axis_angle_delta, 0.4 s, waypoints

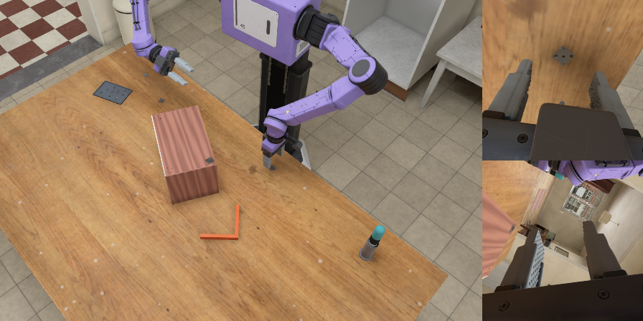R 420 -82 1071, -1 98 -18, -59 13 79, 44. L 370 281 827, 2 1 -100, -100 4 -2, 66. Base. Camera 1186 779 2122, -46 -37 -81, -62 78 0

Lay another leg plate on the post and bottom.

right position: 0.0 0.0 0.0; rotation: 0.14 0.31 0.94 0.1
left position: 0.5 -0.3 -1.6; rotation: -0.01 0.01 1.00 25.0; gripper: 5.9
base: 0.0 0.0 0.0
